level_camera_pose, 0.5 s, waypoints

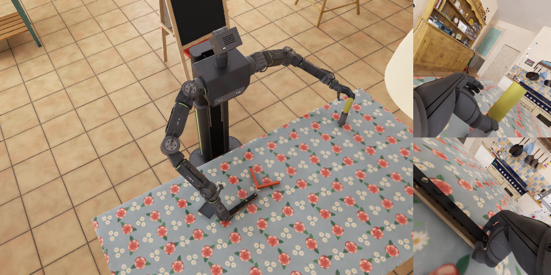R -16 1740 781, 4 100 -4, 63 -5 -77, 8, tips 15 24 90, 15 51 92, 6 37 54, -8 35 48, -18 35 44. L 737 1603 1461, -4 21 -98, -99 9 6, 66, tips 12 0 104, 18 -79 105, 4 -79 105, -11 -79 102, -23 -80 90. Base. Camera 2513, -5 80 60, 100 6 0
R496935445504600496563495423008t500500500i500500500m500500500r500500500l500500500 L684901615496521402401509506066t500500500i500500500m500500500r500500500l500500500 B500500500

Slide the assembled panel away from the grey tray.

R496935445504600496564495424010t500498500i500503500l501499501 L684901615496521402401509506067
